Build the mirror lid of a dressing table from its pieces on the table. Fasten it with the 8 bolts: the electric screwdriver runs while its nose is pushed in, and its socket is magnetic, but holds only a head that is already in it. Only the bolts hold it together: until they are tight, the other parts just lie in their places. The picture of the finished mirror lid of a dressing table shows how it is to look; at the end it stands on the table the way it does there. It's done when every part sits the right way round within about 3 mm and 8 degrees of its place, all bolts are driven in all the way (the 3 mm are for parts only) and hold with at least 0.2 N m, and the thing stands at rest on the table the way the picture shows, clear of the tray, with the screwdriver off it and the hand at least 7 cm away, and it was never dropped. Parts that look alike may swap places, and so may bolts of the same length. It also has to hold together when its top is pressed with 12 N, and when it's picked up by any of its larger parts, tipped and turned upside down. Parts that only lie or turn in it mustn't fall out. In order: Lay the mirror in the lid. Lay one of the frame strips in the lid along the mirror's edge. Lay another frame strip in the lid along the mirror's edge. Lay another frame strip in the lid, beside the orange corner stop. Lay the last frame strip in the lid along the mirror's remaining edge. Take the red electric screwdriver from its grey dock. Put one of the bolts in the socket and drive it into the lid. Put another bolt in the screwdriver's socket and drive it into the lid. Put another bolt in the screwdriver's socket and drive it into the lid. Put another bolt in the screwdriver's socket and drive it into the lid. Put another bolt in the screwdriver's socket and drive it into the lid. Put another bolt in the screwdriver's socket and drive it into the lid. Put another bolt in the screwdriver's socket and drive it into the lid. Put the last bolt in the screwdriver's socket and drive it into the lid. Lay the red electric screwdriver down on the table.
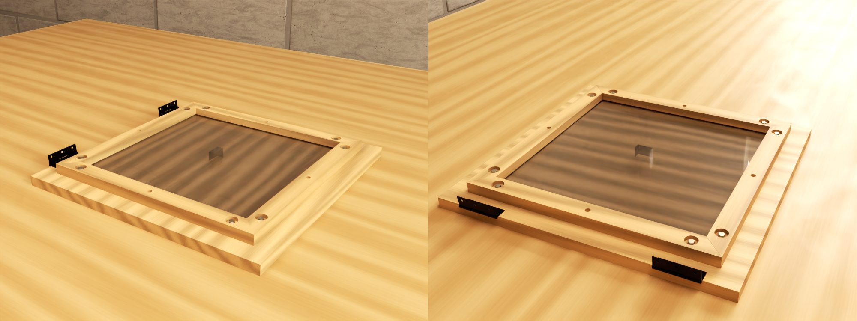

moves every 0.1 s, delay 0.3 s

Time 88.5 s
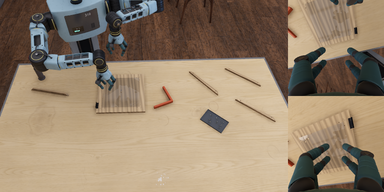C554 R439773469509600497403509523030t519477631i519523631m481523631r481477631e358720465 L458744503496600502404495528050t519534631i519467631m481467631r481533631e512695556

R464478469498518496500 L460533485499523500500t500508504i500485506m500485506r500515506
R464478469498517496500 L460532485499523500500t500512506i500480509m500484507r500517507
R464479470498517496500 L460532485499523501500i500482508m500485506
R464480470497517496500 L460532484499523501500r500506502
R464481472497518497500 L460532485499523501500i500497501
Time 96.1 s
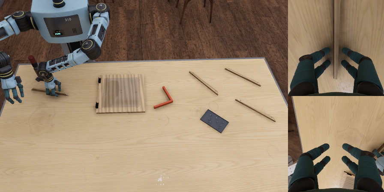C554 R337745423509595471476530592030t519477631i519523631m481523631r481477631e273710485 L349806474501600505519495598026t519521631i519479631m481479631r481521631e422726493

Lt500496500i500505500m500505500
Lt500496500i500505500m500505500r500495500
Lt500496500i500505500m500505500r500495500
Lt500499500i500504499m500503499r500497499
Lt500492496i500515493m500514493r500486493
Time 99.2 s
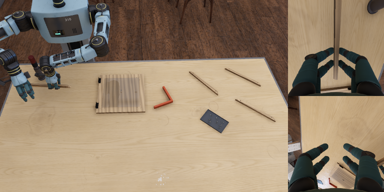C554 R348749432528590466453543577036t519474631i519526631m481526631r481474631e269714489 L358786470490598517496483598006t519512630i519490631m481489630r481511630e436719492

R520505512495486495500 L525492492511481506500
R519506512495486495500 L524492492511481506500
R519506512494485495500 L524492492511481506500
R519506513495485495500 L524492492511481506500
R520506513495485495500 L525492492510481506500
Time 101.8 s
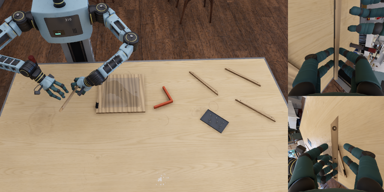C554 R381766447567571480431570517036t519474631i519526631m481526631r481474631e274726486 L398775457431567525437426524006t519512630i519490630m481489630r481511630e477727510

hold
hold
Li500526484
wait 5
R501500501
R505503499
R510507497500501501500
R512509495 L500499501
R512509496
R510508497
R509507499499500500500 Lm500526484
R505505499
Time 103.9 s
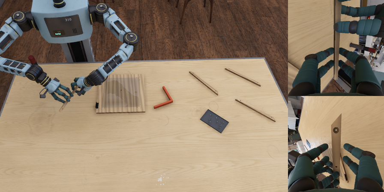C554 R387771444567572479430570518036t519474631i519526631m481526631r481474631e280729482 L398775457431567525437426524006t519512630i519490630m481489630r481511630e477727510

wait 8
Rt500505500i500496500m500496500r500504500
hold
Rt500505500i500496500m500496500r500504500
Rt500505500i500496500m500496500r500504500
Rt500505500i500496500m500496500r500504500
Rt500505500i500496500m500496500r500504500
Rt500505500i500496500m500496500r500504500
Rt500505500i500496500m500496500r500504500
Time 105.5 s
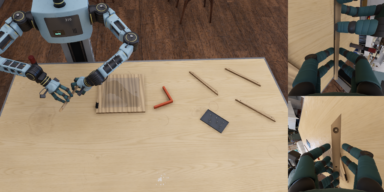C554 R387771444566572479430570518025t519480631i519522631m481521631r481478631e280729482 L398775457431567525437426524006t519512630i519490630m481489630r481511630e477727510

Rt500499500i500501500m500501500r500504500
Rr500504500 Lt500486494
Rt500504499i500496499m500496499r500502499
Rt500511496i500485495m500485495r500512495
Rt500517493i500476490m500477490r500521490
Rt500518492i500474488m500474488r500524488
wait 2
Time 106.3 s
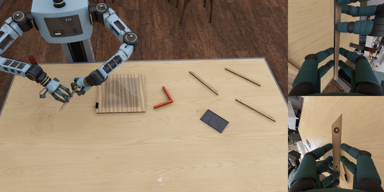C554 R387771444566572479430570518015t519486631i519517631m481517631r481485630e280729482 L398775457431567525437426524006t519512630i519490630m481489630r481511630e477727510

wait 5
Li500526485
Lt500485493r500474484
hold
Lt500487494i500524487m500524487r500476487
Lt500494498i500511495m500511495r500489495
Lt500501500i500499500m500499500r500501500
Lt500503500i500497500m500497500r500502500
Lt500504500i500496500m500496500r500504500
Lt500508500i500491500m500491500r500509500
hold
hold
Li500497500
hold
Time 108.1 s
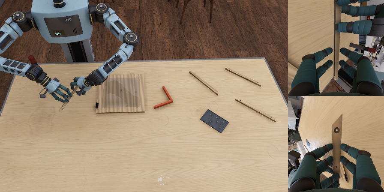C554 R387771444566572479430570518014t519487631i519517631m481516630r481486630e280729482 L398775457431567525437426524020t519519630i519482631m481482631r481518631e477727510

Lt500500501
Rr500522489
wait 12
Ri500474487
hold
hold
R499502502 L502497501
R495507505500500501500 L508491499
R495513508500499503500 L516484498
R501516512501497506500 L524479498
R511516514502494510500 L532477500
R522515516503493513500 L541474503
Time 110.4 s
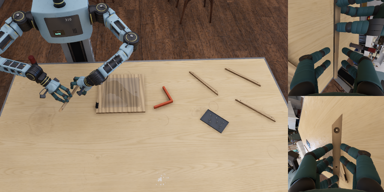C554 R386772445566572479430569518014t519487631i519517631m481516630r481486630e279729482 L399774457431567525437426524027t519522631i519478631m481478631r481522631e477727510

R530513517503492515500 L548472505500499499500e519485518
R533513518503491516500 L552471507499498498500
R534511519502491517500 L551473505498496494500
R533512519502491516500 L547477501496493490500
R532511519502492516500 L539481495494490486500
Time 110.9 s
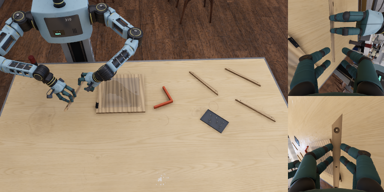C554 R391779450556581487420558513014t519487631i519517631m481516630r481486630e288730478 L414764457431568524437426524027t519522631i519478631m481478631r481522631e484722516

R532512518503492516500 L531485492493488484500
R532512517503491516500t500516493r500522490 L525488489492487483500
R532512517503491516500 L523490488492487483500
R531512517502491515500 L522491488492487484500
R530510516502492514500 L521491489492487484500
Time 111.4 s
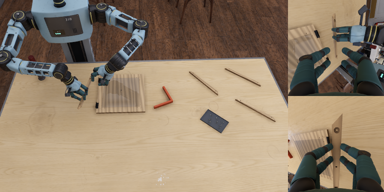C554 R405785458535594497407535503014t519487631i519517631m481516630r481486630e311728472 L435754456439579512424438520027t519522631i519478631m481478631r481522631e491715524

R526510514501494512500 L520492490492487483500
R519512512501495509500 L521491490492487483500
R512515508500497506500 L521492490492487483500e501488503
R506517504500498503500 L522493489492487484500
R502515502 L521493489492487484500
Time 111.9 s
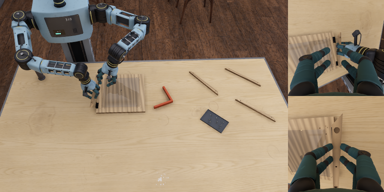C554 R418790465513599504401513492014t519486631i519517631m481516630r481486630e337727475 L447750451460591491408461509027t519522631i519478631m481478631r481522631e492710527

R500510501 L521494490492487484500
L518495492493489485500
R499500501 L514496494494491488500
L509497496496494492500
hold
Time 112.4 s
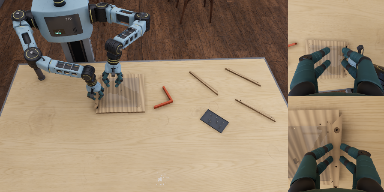C554 R421797467507600505401507489014t519486631i519517631m481516630r481486630e345729479 L458746446487596475401485493027t519522631i519478631m481478631r481522631e493706529

L500499499499499498500
hold
hold
hold
hold
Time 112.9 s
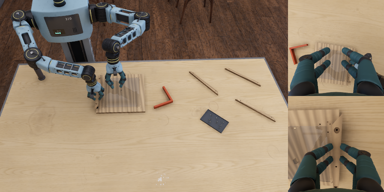C554 R422797467507600505401507489014t519486631i519517631m481516630r481486630e345729478 L463744444500595469401496485027t519522631i519478631m481478631r481522631e492705528

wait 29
R500499501
R504500504
R509502508500499499500
R512506509
R512509506500499499500
R510510503
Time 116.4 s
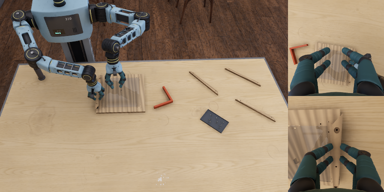C554 R422797468507600505401507489014t519486631i519517631m481516630r481486630e345729479 L462745444501595469401496485027t519522631i519478631m481478631r481522631e492705528

R506509501 L499499501
R503506501
R502503501t500513494i500479490m500480491r500518492
Rt500505498i500492497m500492497r500507497
Rt500499500i500501500m500501500r500499500
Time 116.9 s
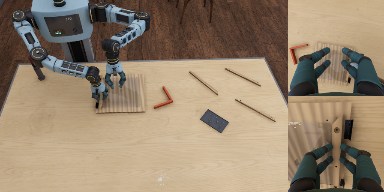C554 R427801469507600505401508488014t519486631i519517631m481516630r481486630e351731482 L463745444501595469401496485027t519522631i519478631m481478631r481522631e492705528

Rt500497500i500503500m500503500r500497500
Rt500496500i500504500m500504500r500496500
hold
Rt500497500m500501500
Rm500499500
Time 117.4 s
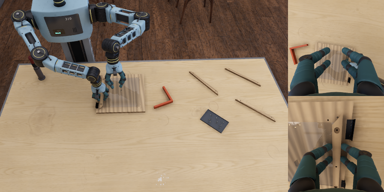C554 R428802469508600505401508488019t519484631i519520631m481519631r481483631e352732483 L463744444501595469401496485027t519522631i519478631m481478631r481522631e492705528

hold
R499498501
R500498501
R501498502
R502499502i500499500
R502499502
R502500501
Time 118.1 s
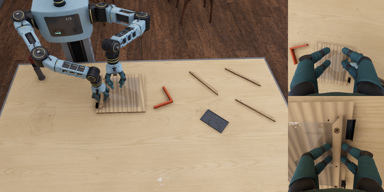C554 R428802469508600505401508488025t519480631i519521631m481519631r481481631e352732483 L463744444501595469401496485027t519522631i519478631m481478631r481522631e492705528

R502500502i500498500m500499500
R501500502
R498500502i500497500
R495499501m500497499
R494499501i500496499
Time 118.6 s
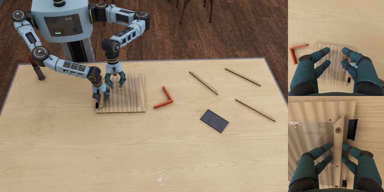C554 R429802469508600505401508488026t519480631i519522631m481521631r481481631e353732484 L462744444501595469401496485027t519522631i519478631m481478631r481522631e492705528

Ri500496499
Ri500498500m500499500
Ri500501500
Ri500501500m500501500
hold
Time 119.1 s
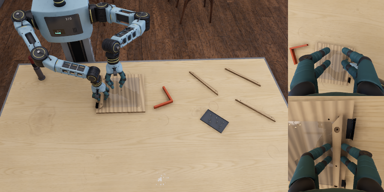C554 R428802470508600505401508488023t519480631i519519631m481519630r481481631e351732483 L463745444501595469401496485027t519522631i519478631m481478631r481522631e492705528

Rt500499500i500501500r500499500
hold
hold
Rr500499500
Rm500501500
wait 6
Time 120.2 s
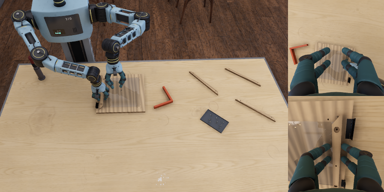C554 R428802470508600505401508488025t519479631i519520631m481521631r481479631e351732483 L463744444501595469401496485027t519522631i519478631m481478631r481522631e492705528

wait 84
R499497501 L499500502500501500500
R499490500 L499503503499504501500
R499482500 L499506506498509503500
R498475500 L499509509498514506500
R496470499 L499510512497518508500t500502500i500498500m500498500r500502500
R488465496499502500500 L499511513497520508500
R479463493499504500500 L499512514497521509500
R469468489498506499500 L499512514497521509500
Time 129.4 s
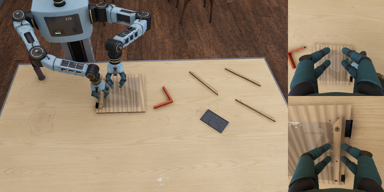C554 R428795469508600505401508488025t519479631i519520631m481521631r481479631e351729482 L462747446493594468400491497027t519522631i519478631m481478631r481522631e494707531

R461474485498507499500 L499512514497521509500
R457479482497508499500 L499513514496521509500
R455481481497509500500 L499513513496521509500
R455481481497509500500 L499513513497520509500
R456481481498509500500 L499513513497520509500
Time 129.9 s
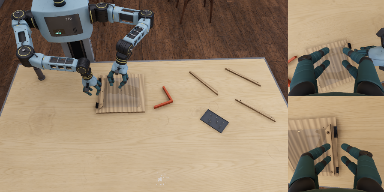C554 R417782465510600501401510495025t519479631i519521631m481521631r481479631e339722475 L461753450470590469407479529031t519524631i519476631m481476631r481524631e498711541

R456481482498509500500 L500513513497521509500
R455481482498509500500 L500513513497521508500
R455481482497508500500 L500512513497521508500
R455481482497508500500 L499512512497521508500
R456482482497508500500 L499512512496521509500
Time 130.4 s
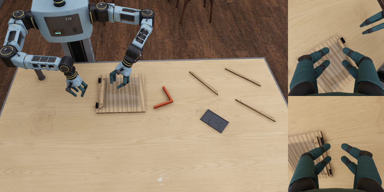C554 R399774456511599495401511508025t519479631i519521631m481521631r481479631e320718470 L460759455449583477424469557031t519524631i519476631m481476631r481524631e500714547

R456482483497509500500 L499513512496521509500
R456482483497509500500 L499514513497521509500
R455481483497509499500 L499514513497521508500e497505488
R455480481497509499500 L498513512497521508500
R455480480497509499500 L498513512497521508500
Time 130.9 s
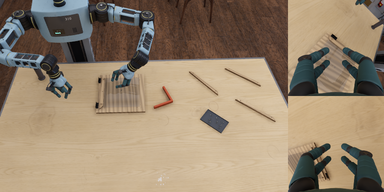C554 R380766448511599489403513520025t519479631i519521631m481521631r481479631e302714471 L458765460434575491450465580031t519524631i519476631m481476631r481524631e499717547

R456481481497508500500 L498512512497521509500
R456481482497508500500 L498512512497521509500
R456481482497509500500 L498512512497521508500
R457481482497509500500 L498513512496521508500
R457481482497509500500 L498513512497521508500
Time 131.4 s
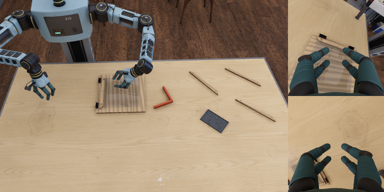C554 R362757439511598483406516532025t519479631i519521631m481521631r481479631e287711476 L456770465425565511483465592031t519524631i519476631m481476631r481524631e498720542

R458482482497508499500 L498513512497521508500
R461483484497508499500 L498513512497521508500
R465484486497507500500 L498512512497521508500
R473487490497506500500 L498513513497521508500
R481491494 L498514513497521508500
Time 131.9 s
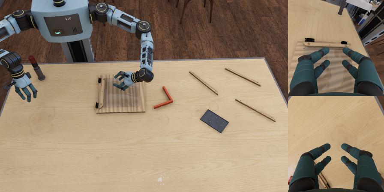C554 R344749430509597477412519543025t519479631i519521631m481521631r481479631e277709482 L454776471424556532518470594031t519524631i519476631m481476631r481524631e495725535

R490496497499502500500 L499514513496521509500
L499513513496521509500e486508481
L498513513497521508500
R499499501 L497513513497521508500
L497513513497521508500e486506483
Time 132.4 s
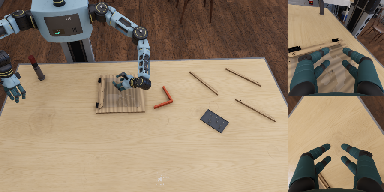C554 R335745426508596474415520548025t519479631i519521631m481521631r481479631e272708486 L453781478431549553550480584031t519524631i519476631m481476631r481524631e489730527

L497513513496521508500e487500482
L498512513496520508500e487495481
L498510512497519507500e487493482
L499508509498515505500
R500500501 L498505506498511504500
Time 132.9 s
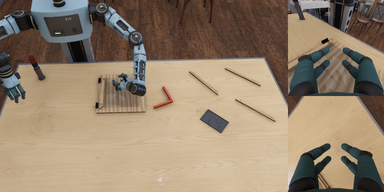C554 R334745426508596474415520548025t519479631i519521631m481521631r481479631e272708486 L452787484444544571576492565031t519524631i519476631m481476631r481524631e484733520

L499502504e495499494
hold
L500500502
hold
hold
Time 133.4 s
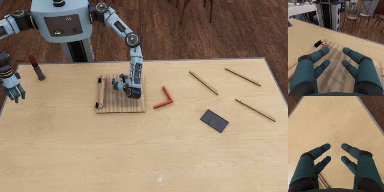C554 R334745426508596474415520548025t519479631i519521631m481521631r481479631e272708486 L451789488455542579587500550031t519524631i519476631m481476631r481524631e480731515

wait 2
B500501500
B501506501
B503513502
B505521503
B507529504
B509537505
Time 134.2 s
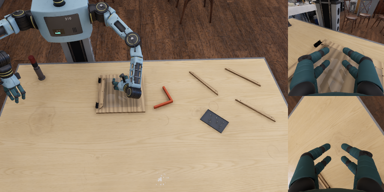C554 R335745426508596474415520548025t519479631i519521631m481521631r481479631e273708486 L452789488455542579587500550031t519524631i519476631m481476631r481524631e481731515

B511543506
B512549507
B513555507
B514560508
B515564509
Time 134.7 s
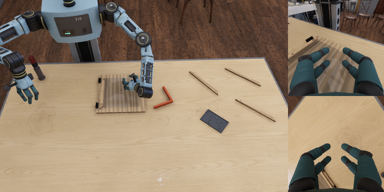C554 R354745425509596474414520547025t519479631i519521631m481521631r481479631e291708484 L470789489454542578586500551031t519524631i519476631m481476631r481524631e499731516

B516567509
B516569509
B516571510
B517571510
B517571510
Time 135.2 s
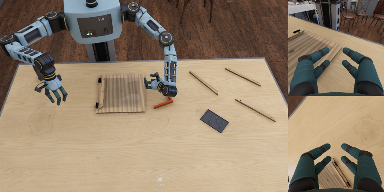C554 R392745423509596474413520544025t519479631i519521631m481521631r481479631e326708480 L505789491451542576584500554031t519524631i519476631m481476631r481524631e533731519

B516569510
B516567509
B515563509
B514560508
B513555508
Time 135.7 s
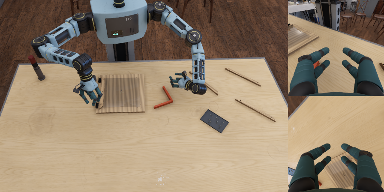C554 R436745422510596474411520541025t519479631i519521631m481521631r481479631e368708477 L547789494449542575582500557031t519524631i519476631m481476631r481524631e573731523

B512549507
B510543506
B508536504
B507529504
B505521503
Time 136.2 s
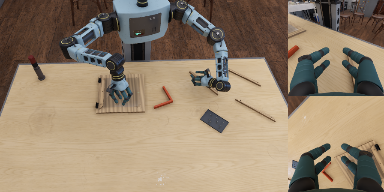C554 R472745423511596475410520538025t519479631i519521631m481521631r481479631e402708476 L581790498446542573581500559031t519524631i519476631m481476631r481524631e606731528

B503513502
B501506501
hold
hold
hold
